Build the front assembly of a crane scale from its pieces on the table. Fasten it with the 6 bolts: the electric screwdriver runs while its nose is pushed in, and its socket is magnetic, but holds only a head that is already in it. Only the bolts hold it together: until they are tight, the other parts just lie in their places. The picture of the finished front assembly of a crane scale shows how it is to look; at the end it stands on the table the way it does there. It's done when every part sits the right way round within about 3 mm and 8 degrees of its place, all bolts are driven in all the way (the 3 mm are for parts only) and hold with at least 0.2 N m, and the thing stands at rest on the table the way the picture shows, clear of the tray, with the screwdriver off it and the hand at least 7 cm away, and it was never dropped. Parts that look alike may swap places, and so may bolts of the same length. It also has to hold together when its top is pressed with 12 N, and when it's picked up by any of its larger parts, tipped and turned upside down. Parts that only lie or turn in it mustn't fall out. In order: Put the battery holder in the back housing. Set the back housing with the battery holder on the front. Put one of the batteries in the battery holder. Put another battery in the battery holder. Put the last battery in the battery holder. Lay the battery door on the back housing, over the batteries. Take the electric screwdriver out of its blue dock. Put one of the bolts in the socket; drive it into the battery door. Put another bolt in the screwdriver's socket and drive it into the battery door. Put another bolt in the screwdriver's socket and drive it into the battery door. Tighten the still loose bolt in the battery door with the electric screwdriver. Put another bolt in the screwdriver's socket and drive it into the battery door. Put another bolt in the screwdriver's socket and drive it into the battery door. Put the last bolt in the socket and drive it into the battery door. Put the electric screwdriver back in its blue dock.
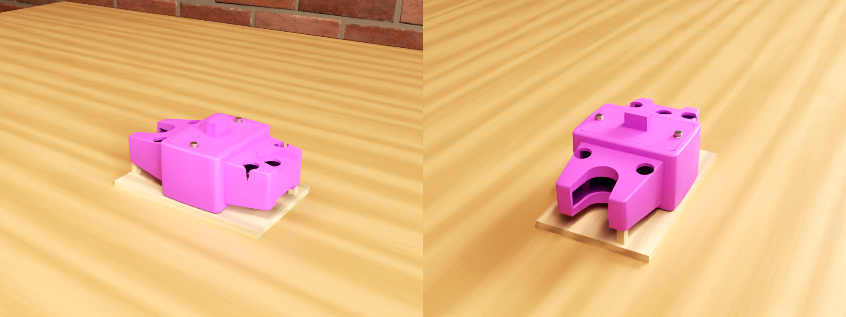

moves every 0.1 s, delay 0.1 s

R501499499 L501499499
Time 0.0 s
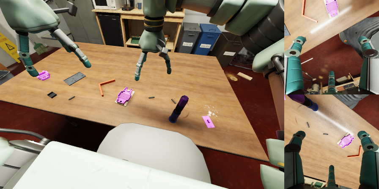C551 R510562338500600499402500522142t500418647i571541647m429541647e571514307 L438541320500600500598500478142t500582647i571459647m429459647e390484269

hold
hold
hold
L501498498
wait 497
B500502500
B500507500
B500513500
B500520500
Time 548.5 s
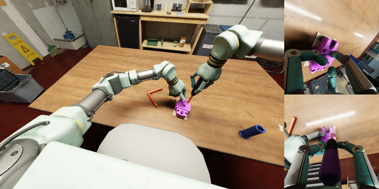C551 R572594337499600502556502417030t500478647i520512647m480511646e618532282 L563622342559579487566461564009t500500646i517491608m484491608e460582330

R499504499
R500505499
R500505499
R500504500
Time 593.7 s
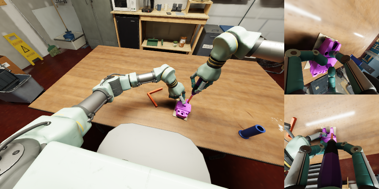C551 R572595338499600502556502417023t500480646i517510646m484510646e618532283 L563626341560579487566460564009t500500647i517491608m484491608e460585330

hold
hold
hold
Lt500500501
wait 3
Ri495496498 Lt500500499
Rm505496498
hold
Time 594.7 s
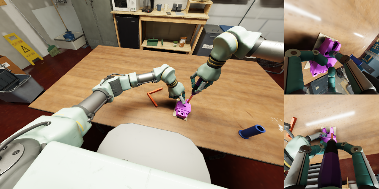C551 R572595338499600502556502417023t500480646i516510646m484510645e618532283 L563626341560579487566460564009t500500647i517491608m484491608e460585330

hold
Ri494496497
hold
Lt500499500
hold
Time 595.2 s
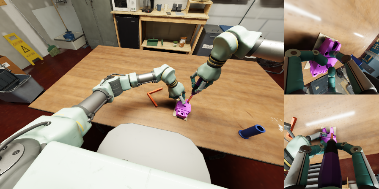C551 R572595338499600502556502417022t500480646i516510646m484510646e618532283 L563626341560579487566460564009t500501646i517491608m484491608e460585330

hold
hold
Lt500498500
hold
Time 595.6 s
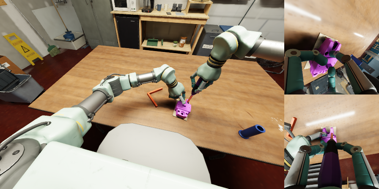C551 R572595338499600502556502417023t500480646i516510645m484510646e618532283 L563626341560579488566460564009t500500647i517491608m484491608e460585330

Ri495496498m506496497
hold
hold
hold
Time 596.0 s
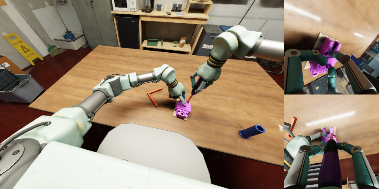C551 R572595338499600502556502417023t500480646i516510646m484510646e618532283 L563626341560579488566460564009t500500647i517491608m484491608e460585330

hold
hold
Rm504496498
hold
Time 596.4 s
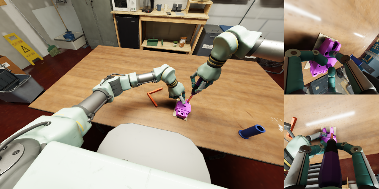C551 R576594338499600502555502417022t500480646i516510646m485510645e622531283 L567624341560579487566460563009t500500647i517491608m484491608e464583330

hold
hold
Lt500499499
hold
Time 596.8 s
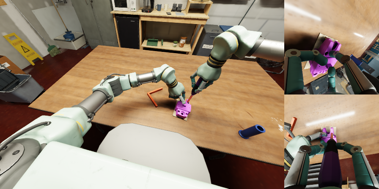C551 R572595338499600502556502417022t500480646i516510646m485510645e618532283 L563626341560579488566460564009t500500647i517491608m484491608e460585330

hold
hold
hold
hold
hold
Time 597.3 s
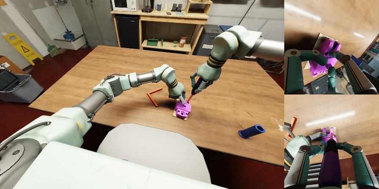C551 R572595338499600502556502417022t500480646i516510646m485510645e618532283 L563626341560579488566460564009t500500647i517491608m484491608e460585330

Rm504495498
hold
Lt500498500
hold
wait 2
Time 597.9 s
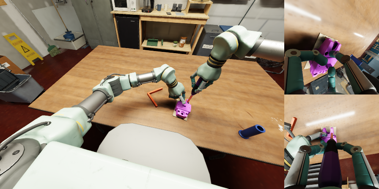C551 R576593338499600502555502417022t500480646i516510646m484510645e622531283 L567624341560579487566460563009t500500647i517491608m484491608e464583330

hold
hold
hold
Lt500499499
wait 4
Rm506496497
hold
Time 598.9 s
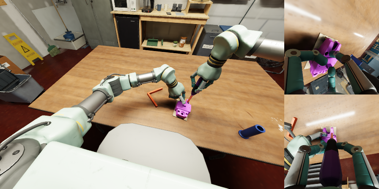C551 R572594338499600502556502417024t500479646i517511646m484510646e618532283 L563626341560579488566460564009t500500646i517491608m484491608e460585330

Rm506496498 Lt500499500
Rm505496498
Ri493496497
hold
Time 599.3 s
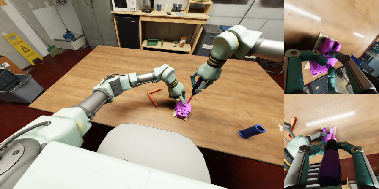C551 R572595338499600502556502417024t500479646i517511646m484510645e618532283 L563626341560579488566460564009t500500646i517491608m484491608e460585330

hold
Rm504495498
hold
hold
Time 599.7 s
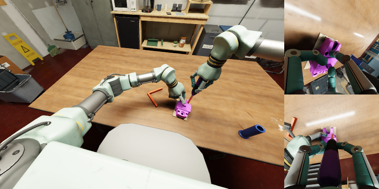C551 R576593338499600502555502417024t500479646i517511646m484510645e622531283 L567624341560579487566460563009t500500646i517491608m484491608e464583330

hold
Lt500500501
hold
hold
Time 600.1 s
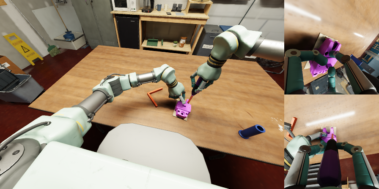C551 R576593338499600502555502417024t500479646i517511646m484510645e622531283 L567624341560579487566460563009t500500647i517491608m484491608e464583330

hold
R500500499t500507498m505496498
R500496500i493495497
R500490500
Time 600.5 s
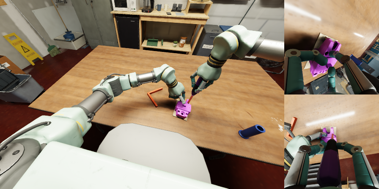C551 R576593338499600502555502417024t500479647i517511646m484510646e622530283 L567624341560579487566460563009t500500647i517491608m484491608e464583331

R499487500
R500483499t500508497m506495497 L499502499
R503481498 L499493499
R507480497m508495497 L499484500
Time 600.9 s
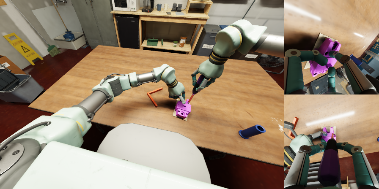C551 R572590338499600501556502417024t500479647i516511646m484510646e618530282 L563625340560579487566460564009t500500647i517491608m484491608e460584330

R510478496m507496497 L498477503
R511475496i494495497 L494476508t500500499
R511477495 L484478514
R509481495 L476478519
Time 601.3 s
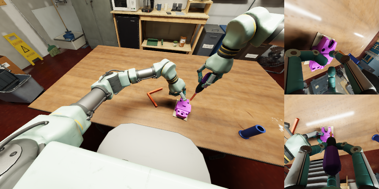C551 R576583336499600502556502417022t500480646i516511646m485510646e618526279 L562619342559580487566461564009t500500647i517491608m484491608e459580331

L472480519
R501494498 L475483516
R499497499 L484490509
Ri493496497
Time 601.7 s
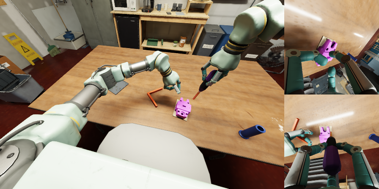C551 R578580336499600501556502417022t500480646i516511646m485510646e620523277 L552612350559579487566461564009t500500646i517491608m484491608e452575333

L498498499
hold
hold
hold
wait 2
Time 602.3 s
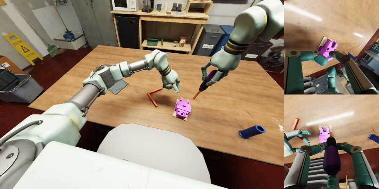C551 R578580336499600501556502417022t500480646i516511646m485510646e620523277 L552612350559580487566461564009t500500646i517491608m484491608e451575333

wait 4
Rm506495497
Rt500506498
hold
hold
Rm507496497
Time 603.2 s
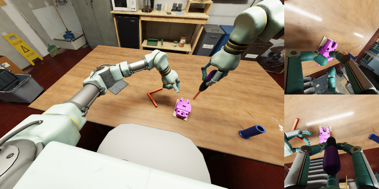C551 R578580336499600501556502417022t500480647i515511646m484509646e620523277 L552612350559580487566461564009t500500646i517491608m484491608e451575333

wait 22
Ri493496497
Rm507497496
hold
hold
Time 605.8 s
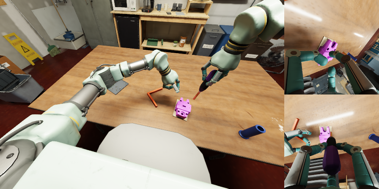C551 R578580336499600501556502417022t500480647i515511646m484509646e620523277 L552612350559580487566461564009t500500646i517491608m484491608e451575333

Rm507496497
hold
hold
hold
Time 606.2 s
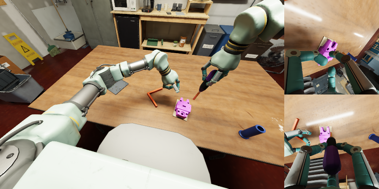C551 R578580336499600501556502417022t500480647i515511646m485510646e620523277 L552612350559580487566461564009t500500646i517491608m484491608e451575333

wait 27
Ri492496496
hold
hold
hold
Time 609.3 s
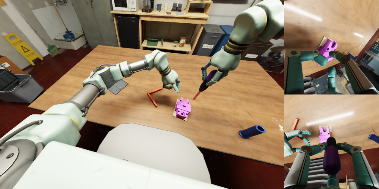C551 R578580336499600501556502417022t500480647i515512646m484510646e620523277 L552612350559580487566461564009t500500646i517491608m484491608e451575333

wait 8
Ri493496496
hold
hold
hold
hold
hold
hold
hold
Ri493495497
hold
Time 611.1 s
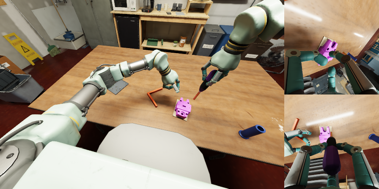C551 R578580336499600501556502417022t500480647i515512646m484510646e620523277 L552612350559580487566461564009t500500646i517491608m484491608e451575333

hold
hold
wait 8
R499499499
R502502499
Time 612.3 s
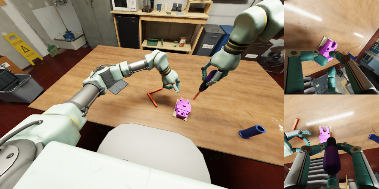C551 R578580336499600501556502417022t500480647i515511646m485510646e620523277 L552612350559580487566461564009t500500646i517491608m484491608e451575333

R506506498
R510510497
R512513496
R513515496
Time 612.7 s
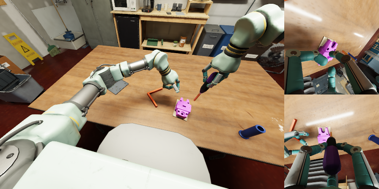C551 R581583335499600501556502417022t500480647i515511646m485510646e621525276 L552612350559580487566461564009t500500646i517491608m484491608e451575333

R511517496
R509518496
R505519497
R503518498
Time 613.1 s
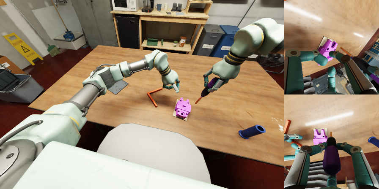C551 R586590334499600501556502417022t500480647i515511646m485510646e624529274 L552612350559580487566461564009t500500646i517491608m484491608e451575333

R501517499
R500513499
R499509499
hold
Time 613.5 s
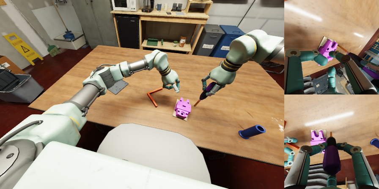C551 R586597334499600501556502417022t500480647i515511646m485510646e625534273 L552612350559580487566461564009t500500646i517491608m484491608e451575333

hold
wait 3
Ri493496496
hold
hold
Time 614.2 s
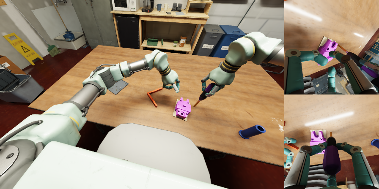C551 R586598334499600501556502417022t500480647i515511646m485510646e625534274 L552612350559580487566461564009t500500646i517491608m484491608e451575333

R498499499
R498501499
R498503499
R499503499
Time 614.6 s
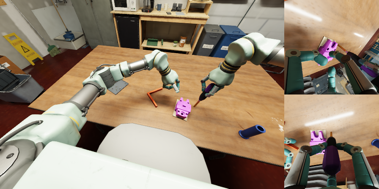C551 R586599334499600501556502417022t500480647i515512646m485510646e625535274 L552612350559580487566461564009t500500646i517491608m484491608e451575333

R499504499
R499504499
R499497499
Ri493496497
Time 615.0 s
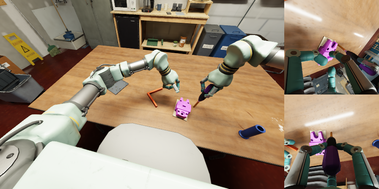C551 R586601334499600502556502417022t500480647i515512645m485510646e625536274 L552612350559580487566461564009t500500646i517491608m484491608e451575333

R499497499
hold
hold
hold
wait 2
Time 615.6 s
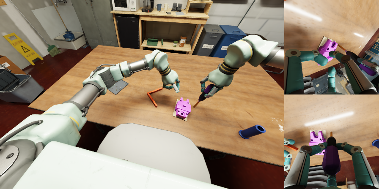C551 R586600334499600502556502417022t500480647i515512646m485510646e625536274 L552612350559580487566461564009t500500646i517491608m484491608e451575333

hold
Ri493495497
hold
hold
hold
hold
Rm507495496
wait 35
Rm507496497
hold
Ri494495497
hold
hold
hold
